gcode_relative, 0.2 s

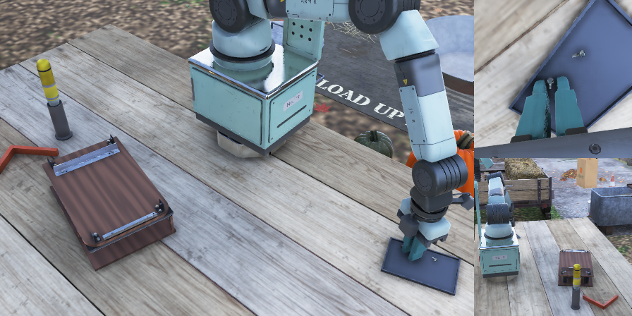R 88 528 16, 0 0 -100, 42 91 0, 12. Camera 835 708 871, -56 -51 -66, -67 75 -1

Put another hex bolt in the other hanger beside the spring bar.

G91 G1 X-0.1 Y0.0 Z0.0 A-0.2 B-0.2 C0.0 S0.1
